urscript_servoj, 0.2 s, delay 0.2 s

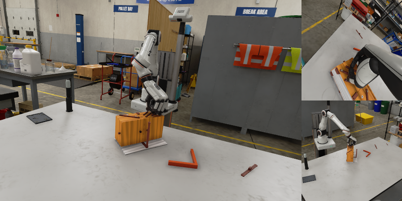R joints -26 14 104 -128 -66 109, 485 319 145, 3 -12 -99, -12 98 -13, 0, tips 25 54 155, 27 77 157, 9 62 96, -15 59 85, -31 58 77. Torso joints 414. Base. Camera 1253 781 503, -80 -52 -30, -56 82 10
servoj([-0.4523, 0.2467, 1.8075, -2.2319, -1.1540, 1.9027])
rq_move(255)
set_thumb([0.025, 0.054, 0.155])
set_index([0.027, 0.077, 0.157])
set_middle([0.009, 0.062, 0.096])
set_ring([-0.015, 0.059, 0.085])
set_little([-0.031, 0.058, 0.077])
set_torso([0.414])
set_base([0.000, 0.000, 0.0000])

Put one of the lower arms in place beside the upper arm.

servoj([-0.4516, 0.2404, 1.8021, -2.2327, -1.1660, 1.9140])
set_thumb([0.024, 0.052, 0.155])
set_index([0.027, 0.078, 0.157])
set_little([-0.030, 0.058, 0.077])
